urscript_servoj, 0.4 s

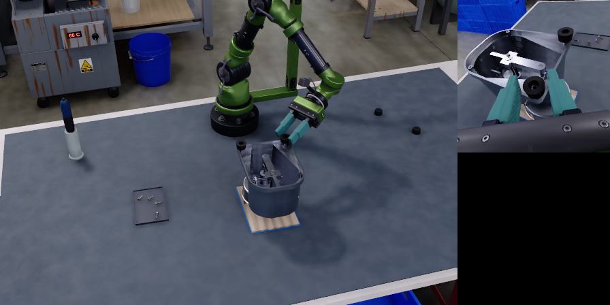R joints -28 20 13 118 -101 100 -72, 381 53 209, 47 -80 -39, -86 -50 -1, 39. Camera 1641 -423 1209, -76 19 -62, 25 97 -2
servoj([-0.4885, 0.3408, 0.2191, 2.0533, -1.7648, 1.7403, -1.2613])
rq_move(150)

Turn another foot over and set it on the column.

servoj([-0.5470, 0.3288, 0.1526, 2.0504, -1.7406, 1.7198, -1.2692])
